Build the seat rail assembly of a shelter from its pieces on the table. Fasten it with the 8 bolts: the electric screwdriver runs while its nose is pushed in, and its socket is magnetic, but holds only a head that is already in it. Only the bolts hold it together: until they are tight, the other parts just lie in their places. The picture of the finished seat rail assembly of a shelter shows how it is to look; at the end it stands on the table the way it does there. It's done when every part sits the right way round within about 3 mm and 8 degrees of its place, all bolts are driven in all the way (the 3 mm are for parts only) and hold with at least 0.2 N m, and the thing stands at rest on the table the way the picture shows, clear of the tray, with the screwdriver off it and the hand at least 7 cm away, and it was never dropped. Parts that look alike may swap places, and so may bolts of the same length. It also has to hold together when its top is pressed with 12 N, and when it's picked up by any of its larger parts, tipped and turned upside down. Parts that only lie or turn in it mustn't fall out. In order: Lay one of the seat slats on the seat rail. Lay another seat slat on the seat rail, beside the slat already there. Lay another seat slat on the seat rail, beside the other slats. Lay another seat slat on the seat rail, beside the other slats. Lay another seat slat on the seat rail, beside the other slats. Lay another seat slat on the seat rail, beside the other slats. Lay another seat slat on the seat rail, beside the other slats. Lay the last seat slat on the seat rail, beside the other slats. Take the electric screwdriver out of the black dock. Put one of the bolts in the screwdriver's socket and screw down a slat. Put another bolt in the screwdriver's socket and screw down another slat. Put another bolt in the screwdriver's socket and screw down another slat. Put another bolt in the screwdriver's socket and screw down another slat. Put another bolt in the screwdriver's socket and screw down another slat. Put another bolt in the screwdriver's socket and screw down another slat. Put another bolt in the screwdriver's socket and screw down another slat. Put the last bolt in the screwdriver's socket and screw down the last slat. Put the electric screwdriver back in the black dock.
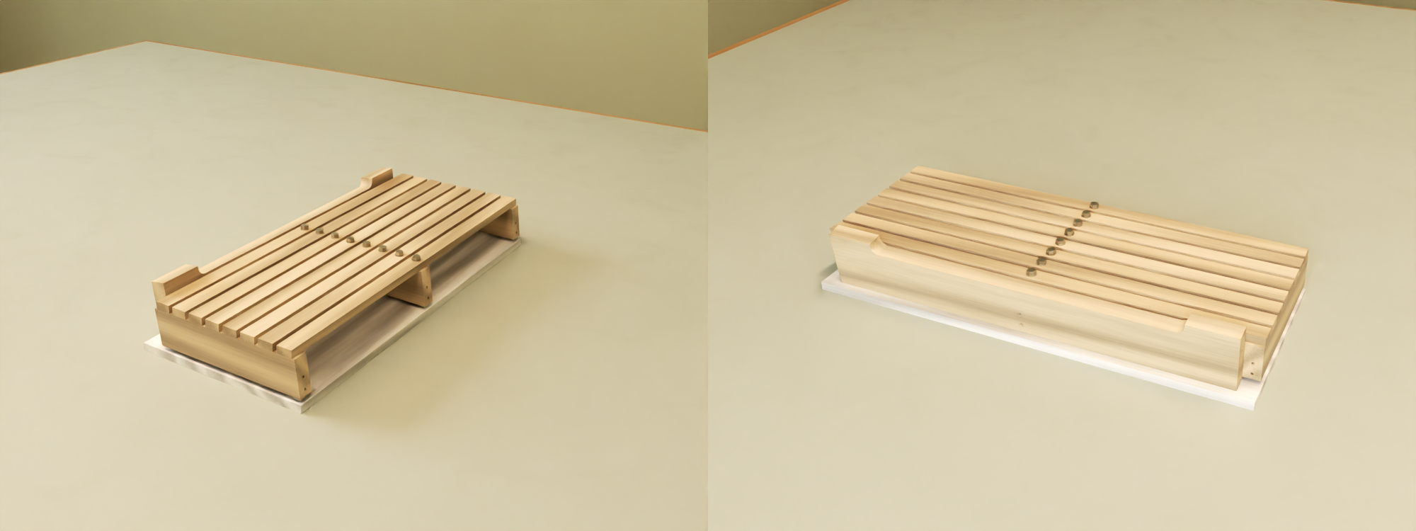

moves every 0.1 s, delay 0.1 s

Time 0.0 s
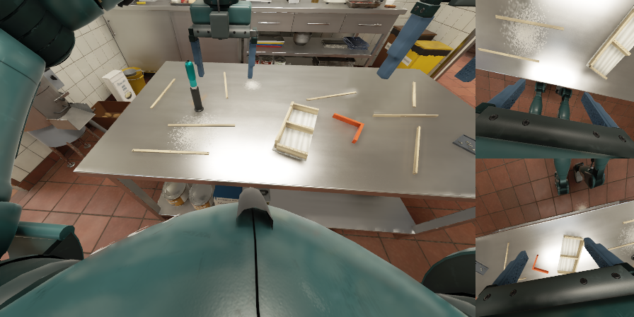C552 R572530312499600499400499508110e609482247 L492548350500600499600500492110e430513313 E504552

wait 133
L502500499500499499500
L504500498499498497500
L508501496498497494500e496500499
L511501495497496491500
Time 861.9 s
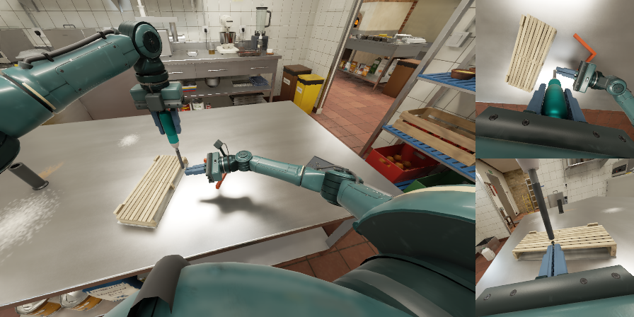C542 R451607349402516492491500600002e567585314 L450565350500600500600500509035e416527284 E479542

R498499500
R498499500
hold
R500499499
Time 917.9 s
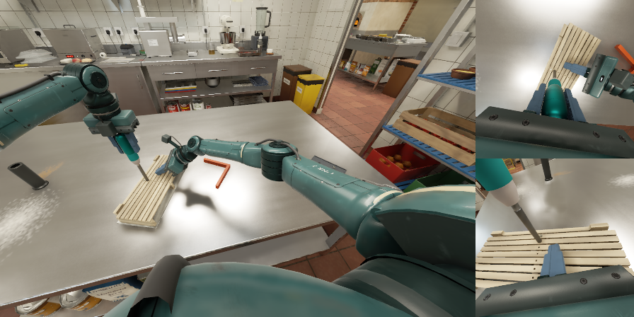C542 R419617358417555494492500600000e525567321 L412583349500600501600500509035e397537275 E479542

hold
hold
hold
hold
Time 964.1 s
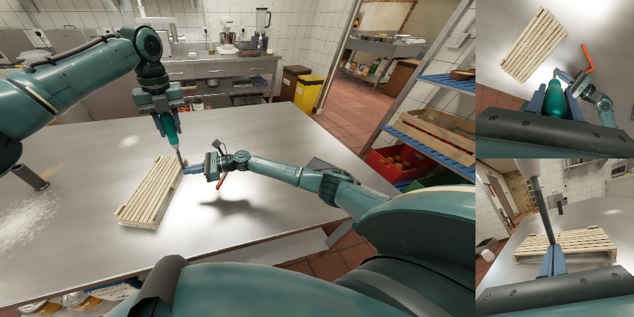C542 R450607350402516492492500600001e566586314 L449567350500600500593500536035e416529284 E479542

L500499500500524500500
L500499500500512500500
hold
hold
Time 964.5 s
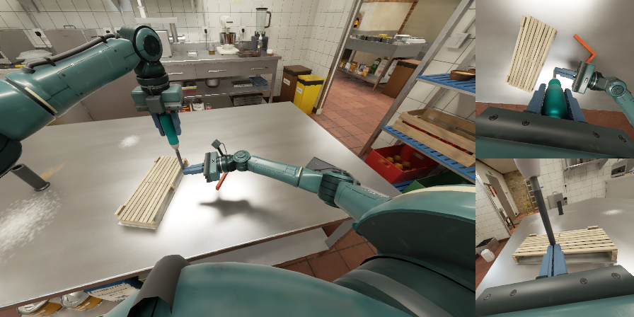C542 R450607349402515492492500600001e566586314 L450567350500600500600500509035e416529284 E479542

hold
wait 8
R500501500
hold
hold
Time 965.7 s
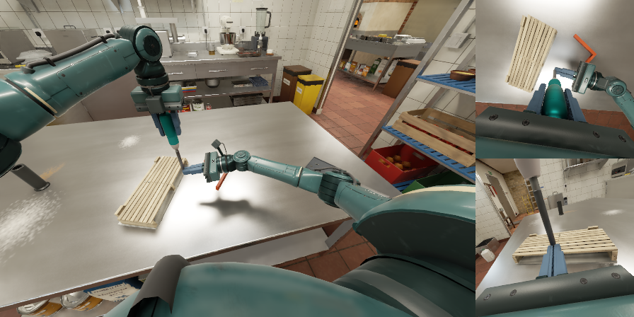C542 R450607349402515492492500600001e566586314 L449567350500600501600500509035e416529284 E479542

R500501499
hold
hold
hold
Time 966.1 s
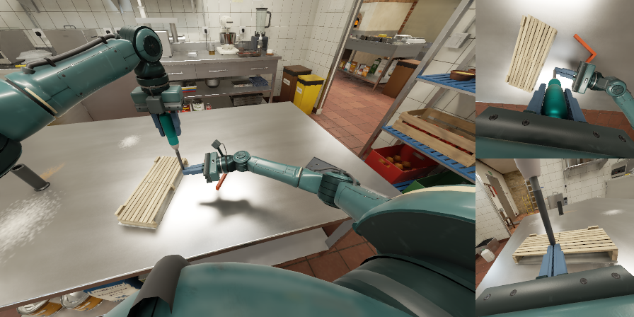C542 R450607349401515492492500600001e566587313 L449567350500600500600500509035e416529284 E479542

hold
hold
hold
hold
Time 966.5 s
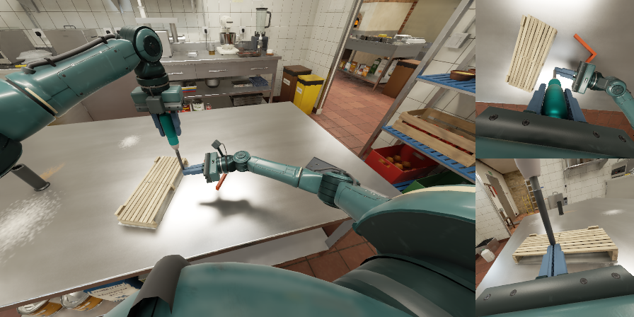C542 R450607349401515492492500600002e566587313 L449567350500600500600500509035e416529284 E479542

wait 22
R500501500500500500514
R500501500500500500512
hold
R500499501
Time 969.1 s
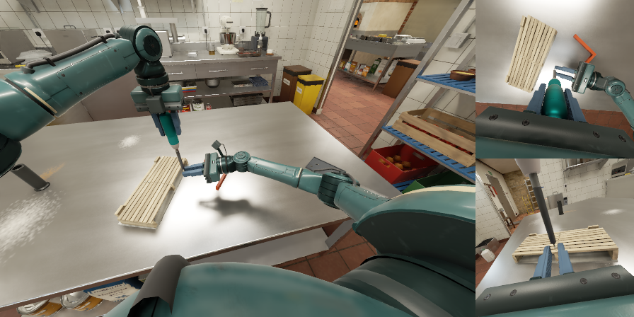C542 R450608349401515492492500600014e566587313 L450567350500600501600500509035e416529284 E479542

hold
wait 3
L499500500
L496500499
R501500500 L489500499
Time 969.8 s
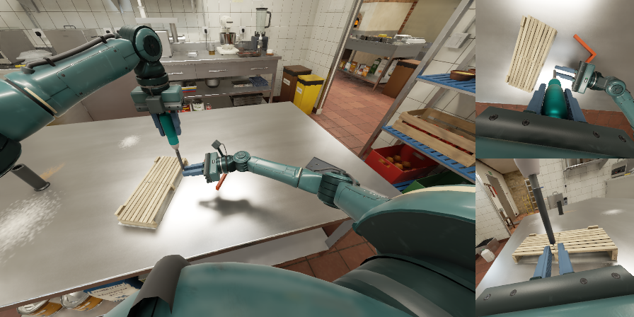C542 R450608349401515492492500600014e566587313 L449567350500600501600500509035e415529284 E479542

R502501500 L479501499
R502501501500500499500 L469503499
R501501502500500497500 L459505498
R495502503500500494486 L454506498e478502488
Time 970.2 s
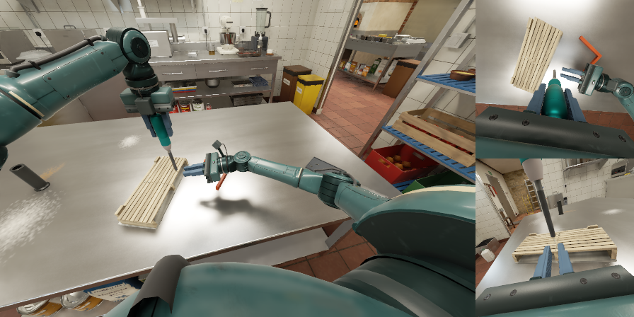C542 R450608350402516492492500600014e566587313 L441568349500600501600500509035e410530282 E479542

R485504505501500490500 L452508499
R474504508501500486500 L457510500
R465502512502500482500 L466513499
R462504512502500480500 L477516499
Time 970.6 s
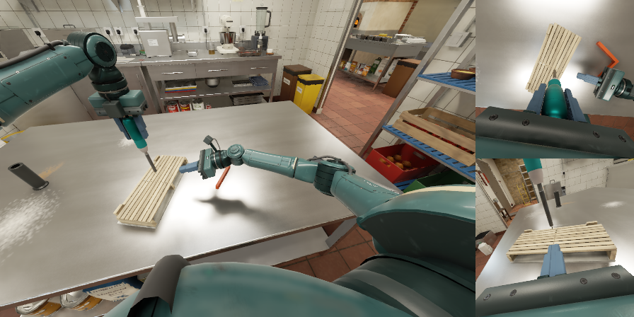C542 R444608352405529492492500600000e561579320 L422570349500600501600499509035e402530277 E479542

R465506511502500482500 L488516499
R471509508501500486500 L495513499
R477512505501501491500e463488498 L500508500
R483514502501501495500 L501505500
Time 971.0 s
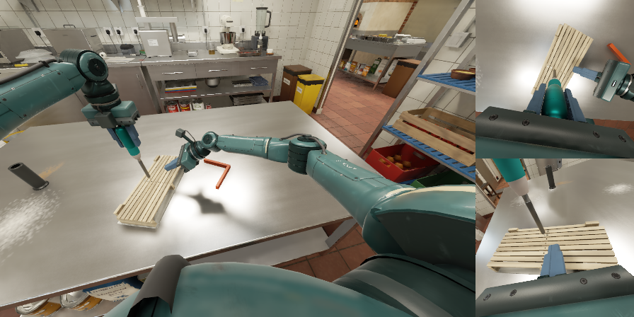C542 R430610356415552492491500600000e541566326 L415577349500600501600500509035e399534276 E479542

R488514499
R492512499
R494508499
R496504499
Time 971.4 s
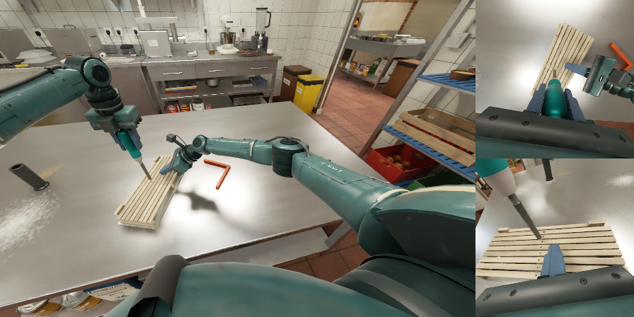C542 R424617357417556493492500600000e531567323 L416579349500600501600500509035e398535276 E479542

hold
hold
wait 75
L500500500
L500502500
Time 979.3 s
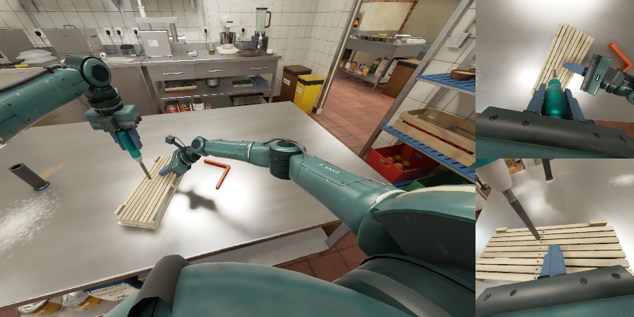C542 R423618357417556494492500600000e530568323 L415579349500600501600500509035e398535276 E479542

hold
L501501500
L501501500
L500502500
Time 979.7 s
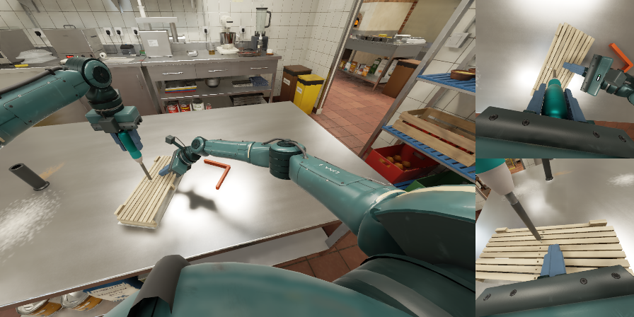C542 R423618357417556494492500600000e530568323 L416580349500600501600500509035e398536276 E479542

L499502500
L499502499
L500503499
L500499500
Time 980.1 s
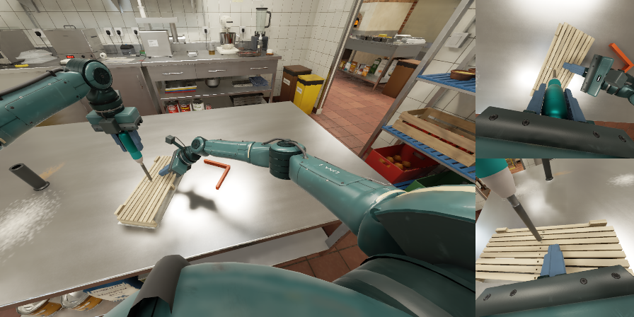C542 R423618357417556494492500600000e530568323 L415581349500600501600499509035e398536276 E479542

hold
hold
hold
hold
hold
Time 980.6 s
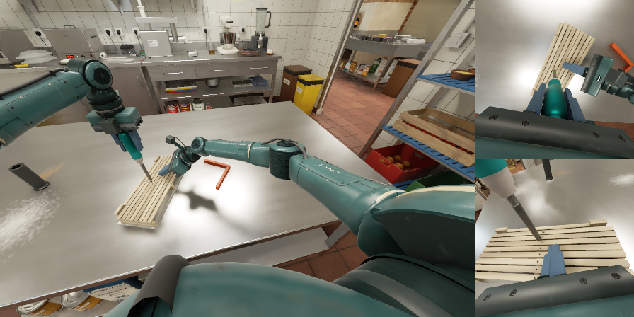C542 R423618357417556494492500600000e530568323 L416581349500600501600500509035e398536276 E479542

hold
L500500500
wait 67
L500500500
L500501499
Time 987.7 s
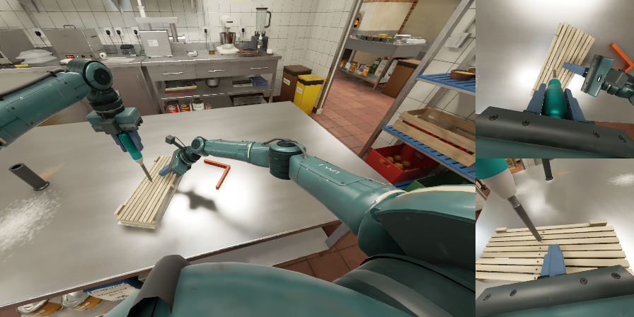C542 R423618357417556494492500600000e530568323 L415581349500600501600500509035e398536276 E479542

L500501499
L500501500
L500501500
L500501500
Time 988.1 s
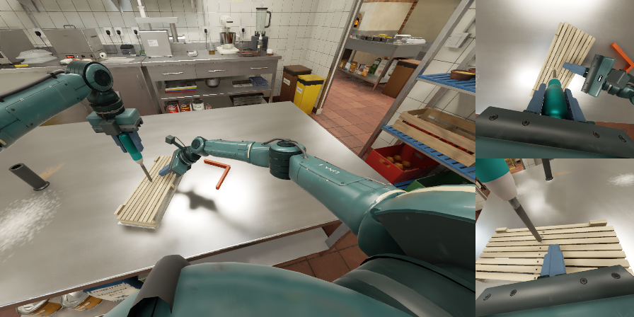C542 R423618357417556494492500600000e530568323 L415582349500600501600500509035e398537276 E479542

L500501500
L500501500
hold
L500500500
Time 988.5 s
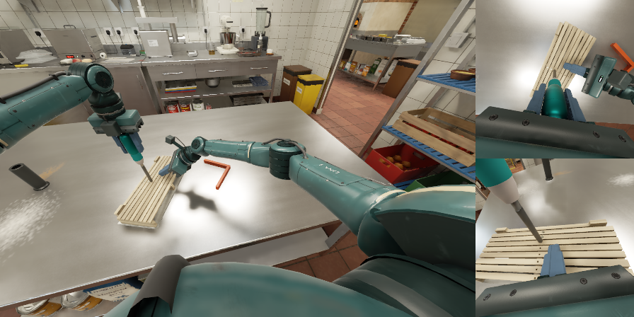C542 R423618357417556494492500600000e530568323 L415583349500600501600500509035e398537276 E479542

L500502500
hold
L500499500
hold
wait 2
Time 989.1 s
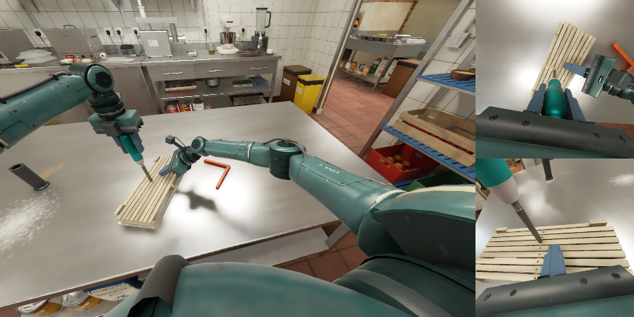C542 R423618357417556494492500600000e530568323 L415583349500600501600500509035e398537276 E479542

hold
hold
hold
L500500500
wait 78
L500501500
R500501500 L500503500
R500502500 L500504500
L500506500
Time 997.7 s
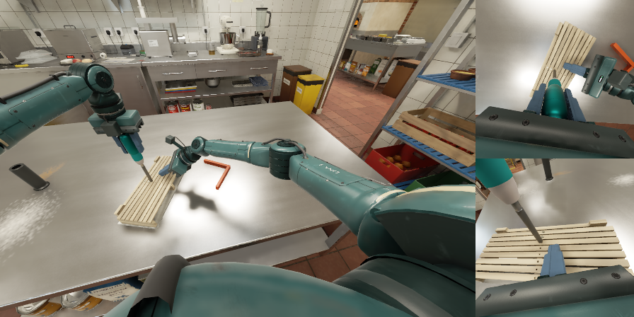C542 R423618357417556494492500600000e530568323 L415583349500600501600500509035e398537276 E479542

R500502500 L500506500
hold
L500505500
R499501500
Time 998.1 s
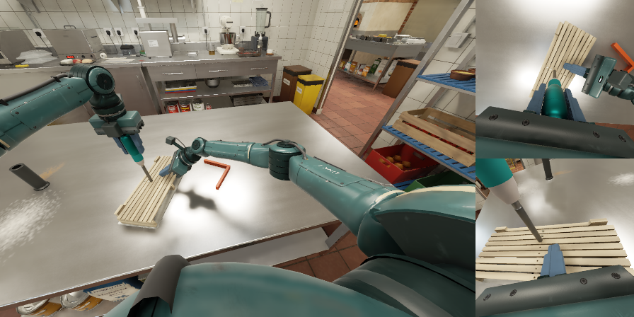C542 R423618357417556494492500600000e530568323 L415583349500600501600500509035e398538276 E479542

hold
R500501500
R500501501
R500502501
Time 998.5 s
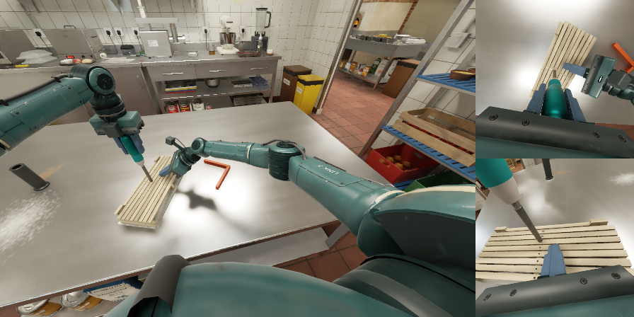C542 R423619357417556494492500600000e530569322 L415583349500600501600500509035e398538276 E479542

hold
hold
R500501500 L500505501
hold
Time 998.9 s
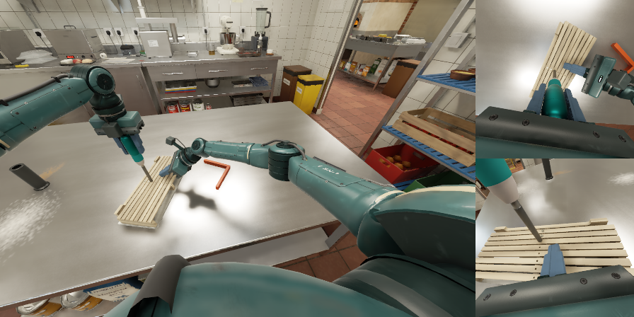C542 R423619357417555494492500600000e529569322 L415583349500600501600500509035e398538276 E479542

hold
L499505500
hold
hold
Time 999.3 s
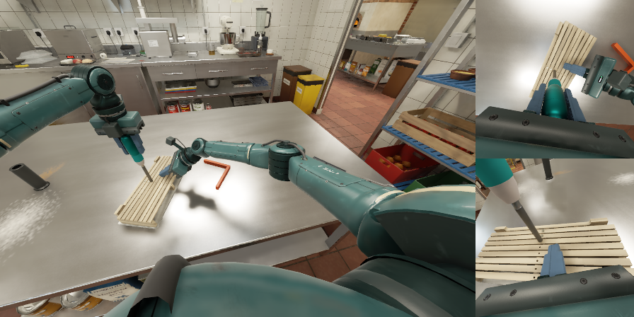C542 R423619357417555494492500600000e530569322 L415584349500600501600500509035e398538276 E479542

hold
hold
hold
hold
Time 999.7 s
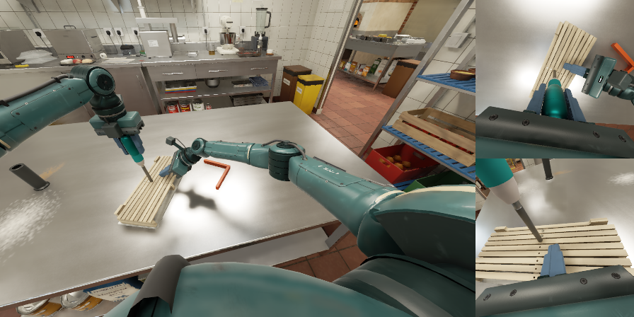C542 R423619357417555494492500600000e530569322 L415584349500600501600500509035e398538276 E479542

L500505500
hold
hold
L500505501
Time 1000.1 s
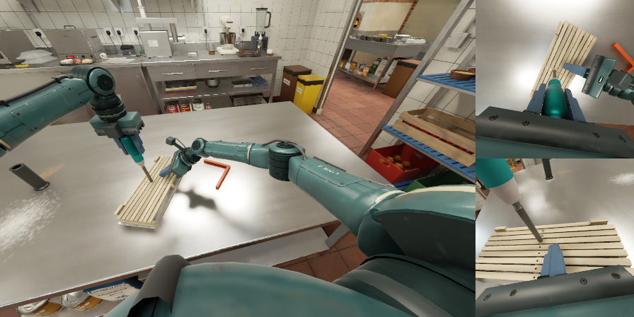C542 R423619357417555494492500600000e530569322 L415584349500600501600500509035e398538276 E479542

hold
hold
L500505500
hold
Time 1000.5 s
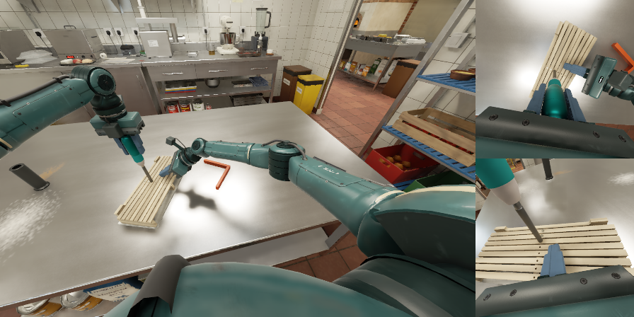C542 R423619357417555494492500600000e530569322 L415584349500600500600500509035e398538276 E479542

hold
L500505500
hold
hold
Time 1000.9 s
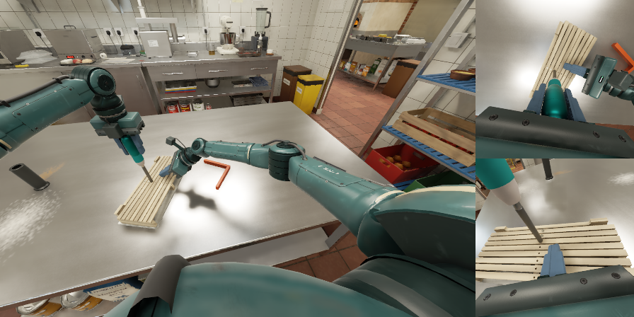C542 R423619357417555494492500600000e530569322 L415584349500600501600500509035e398538276 E479542

hold
L500506500
hold
hold
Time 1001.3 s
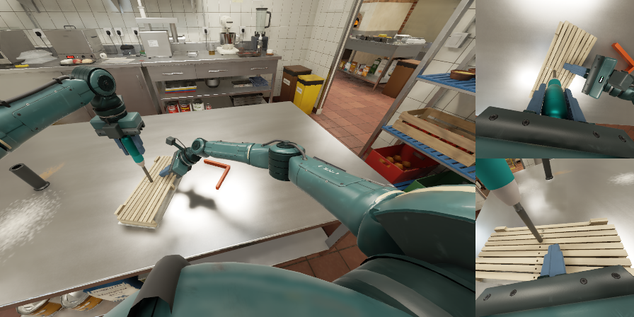C542 R423619357417556494492500600000e530569322 L415584349500600501600500509035e398538276 E479542

hold
hold
hold
hold
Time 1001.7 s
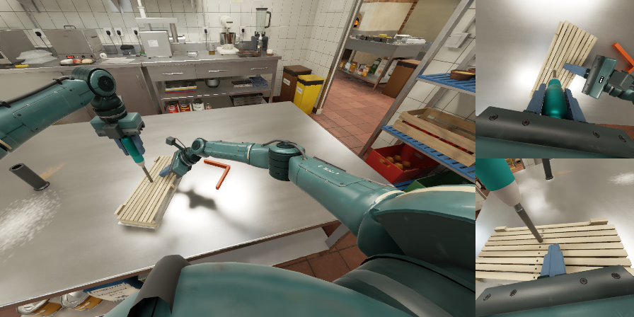C542 R423619357417555494492500600000e530569322 L415584349500600501600500509035e398538276 E479542

hold
hold
hold
hold
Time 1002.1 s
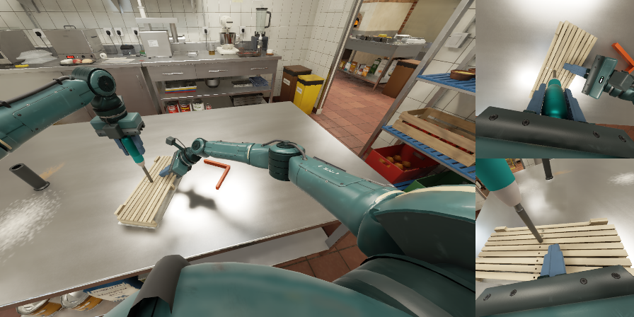C542 R423619357417555494492500600000e530569322 L415585349500600501600500509035e398538276 E479542

hold
hold
L500503500
L500501500
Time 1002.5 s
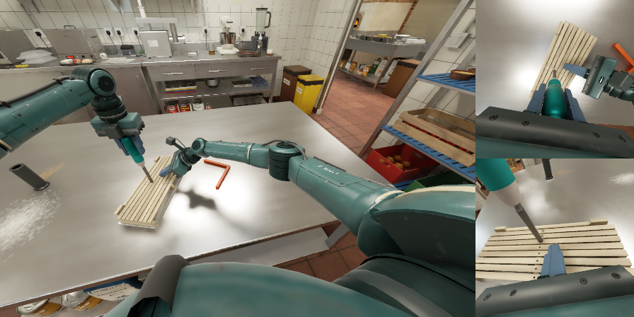C542 R423619357417556494492500600000e530569322 L415585349500600501600500509035e398538276 E479542

L500500500
L500499500
hold
hold
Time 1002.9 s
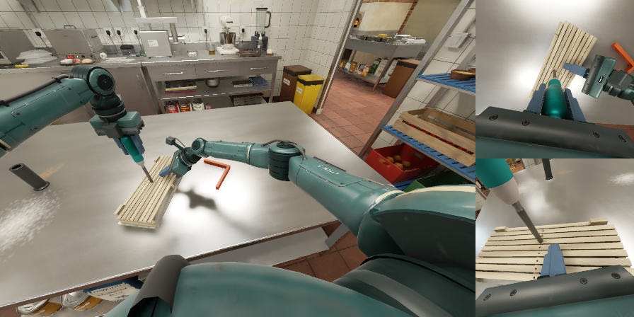C542 R423619357417555494492500600000e530569322 L415584349500600501600500509035e398538276 E479542

hold
hold
hold
hold
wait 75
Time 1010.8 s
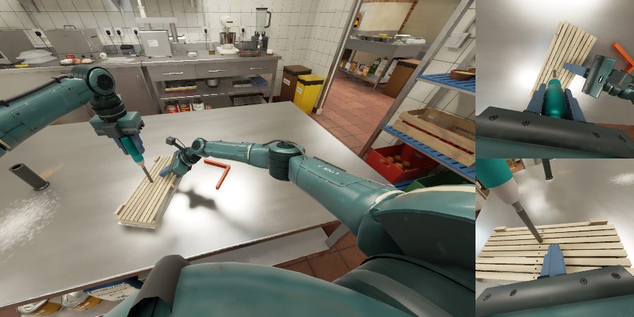C542 R423619357417555494492500600000e530569322 L415584349500600501600500509035e398538276 E479542

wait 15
L500499500
hold
L500497500
L500494500
L500490500
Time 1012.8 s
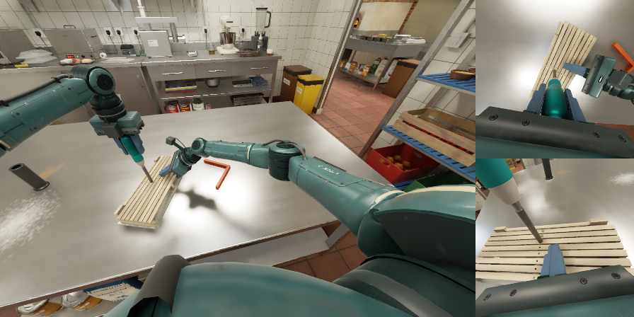C542 R423619356417555494492500600000e530569322 L416584349500600501600500509035e398538275 E479542

L500486500
L501483500
L503477500
R501500500 L506474500
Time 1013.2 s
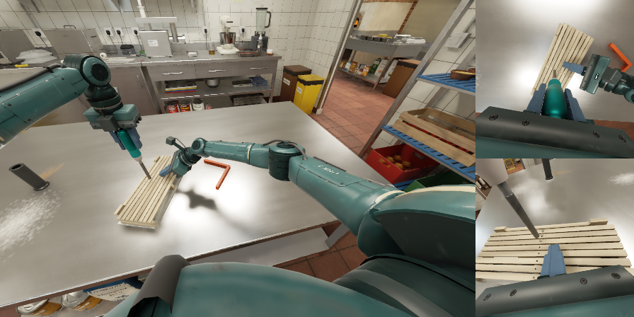C542 R423619357417555494492500600000e530569322 L416578349500600501600500509035e398536276 E479542

R503497500 L507474500
R508493501 L506478500
R514487502 L505484500
R523485503499500498514 L504491499
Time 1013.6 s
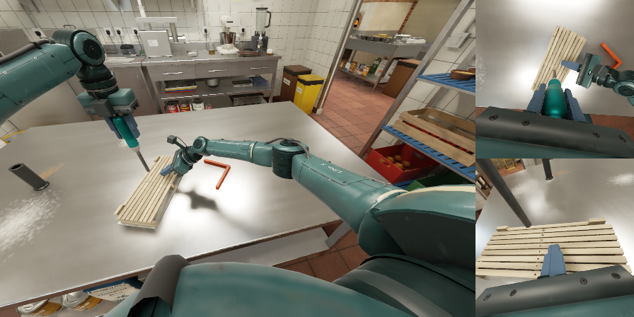C542 R425617357417556494492500600000e532568323 L418568349500600501600500509035e401531277 E479542

R532487505499501496511
R540492506499502495500
R546497507498502493500e537483508 L500499500
R551501508497502491500
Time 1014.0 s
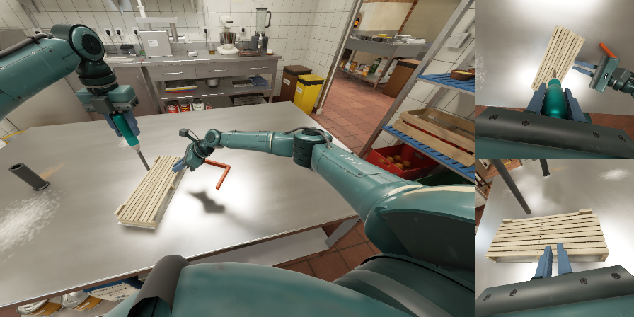C542 R440613359420560495495501600011e545562327 L419566348500600501600500509035e401530277 E479542

R552502507497502491500
R553503507498502491500
R554503507498502491500e534484498
R553503508498503490500
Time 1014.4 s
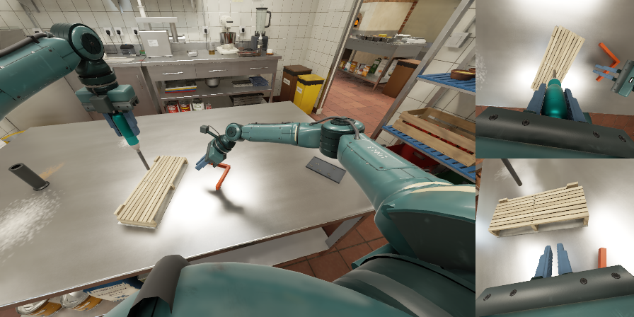C542 R462613362429570495498505600011e561556328 L419566348500600501600500509035e401530277 E479542

R552504507498503490500
R551504507498503491500
R551502509498503491500
R552501509498503490500
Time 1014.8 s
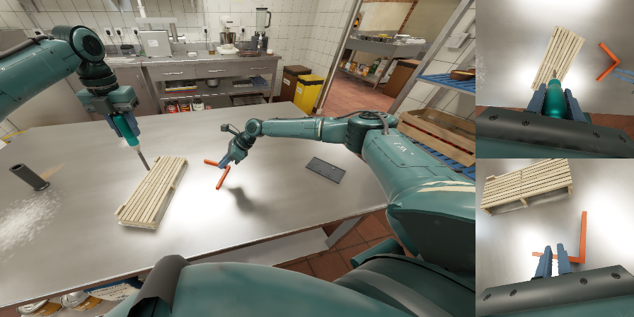C542 R484615365439579496504508600011e575551326 L419567348500600501600500509035e401530277 E479542

R553501509498503490500e523488492
R552501508498503491500
R552502507498503491500
R552503506499503491500
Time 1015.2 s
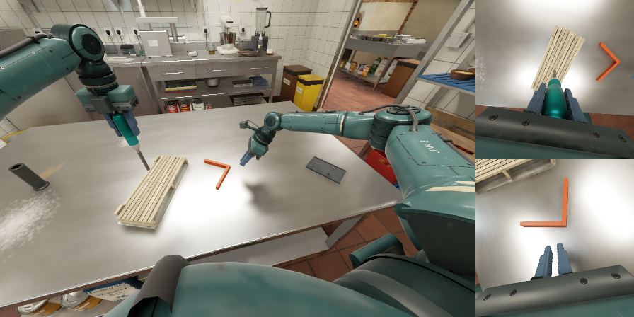C542 R507615369450587497510510599011e585546322 L419566348500600501600500509035e401530277 E479542

R553503508499504490500
R553503508499504490500e516492491
R553503509499504491500 Le501497500
R553503509499504491500
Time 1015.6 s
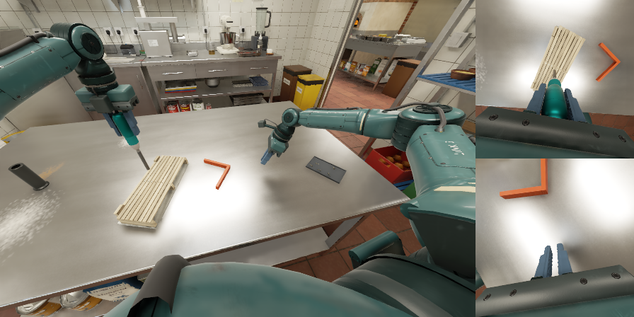C542 R529616372462593498517509598011e593543318 L419566348500600501600500509035e401529277 E479542

R553502509499504491500
R553502508500504491500
R553502508500503490500e510495492
R554502508500504490500
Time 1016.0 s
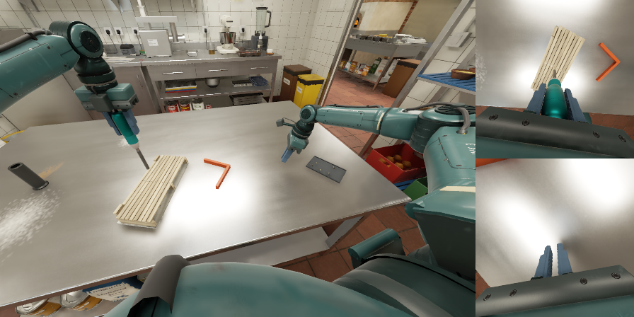C542 R552616375474597499524507597011e599542314 L419565348500600501600500509035e402528277 E479542

R554502507500504491500
R555503506500504491500
R553501507500504491500
R551500508500504491500
